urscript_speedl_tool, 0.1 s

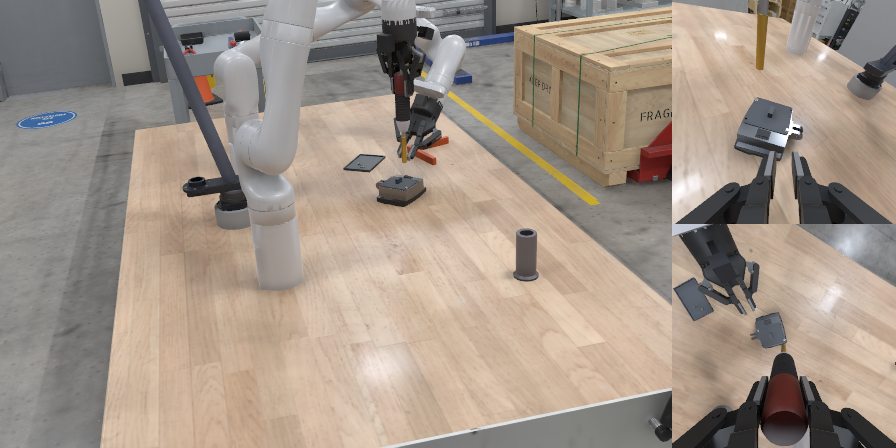R 109 460 1736, 0 100 0, 64 0 -77, 33. L 123 665 1876, -46 60 -66, -88 -23 40, 17. Camera 753, -4 41 91, 100 9 0

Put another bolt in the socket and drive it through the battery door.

speedl(in_tool([0.000, 0.000, 0.000, 0.00, 0.00, 0.00]), a=5) # right
rq_move(184) # right
speedl(in_tool([-0.027, 0.100, -0.043, 0.28, -0.57, -1.19]), a=5) # left
rq_move(229) # left
